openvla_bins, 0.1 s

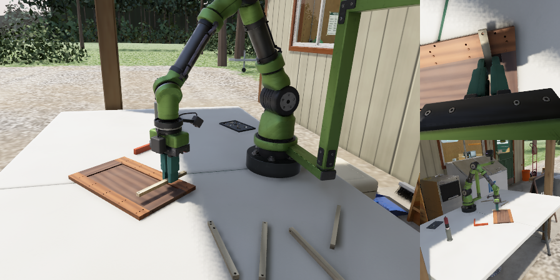R -102 93 762, -1 94 33, 77 22 -59, 10. Camera 382, 2 -94 -33

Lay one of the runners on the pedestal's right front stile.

131 132 123 129 128 128 0
